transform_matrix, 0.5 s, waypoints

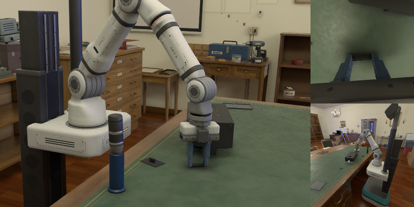R 549 -181 19, 0 0 -100, 86 50 0, 38. Base. Camera 793 -1250 461, -33 91 -24, 94 35 3
matrix: -0.503 0.864 0.004 0.549 0.864 0.503 -0.001 -0.181 -0.003 0.003 -1.000 0.019; gripper: 0.038
base: 0.000 0.000 0.000

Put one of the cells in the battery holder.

matrix: -0.474 0.881 0.013 0.545 0.881 0.474 0.007 -0.160 0.000 0.015 -1.000 0.106; gripper: 0.026
